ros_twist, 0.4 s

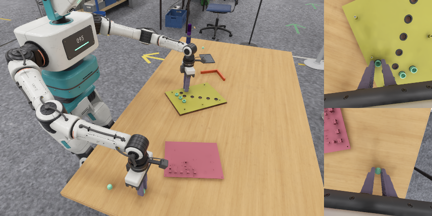R 610 -382 22, 0 0 -100, 0 -100 0, 19. L 589 327 31, -1 -1 -100, 50 -87 0, 22. Base. Camera 824 -743 783, -27 72 -64, 94 35 0

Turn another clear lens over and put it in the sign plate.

right_twist: {linear: {x: -0.020, y: 0.046, z: 0.136}, angular: {x: 0.18, y: 0.00, z: 0.00}}
right_gripper: {position: 0.014}
left_twist: {linear: {x: -0.001, y: 0.001, z: 0.023}, angular: {x: 0.00, y: 0.00, z: 0.00}}
left_gripper: {position: 0.033}
cmd_vel: {linear: {x: 0.000, y: 0.000}, angular: {z: 0.000}}
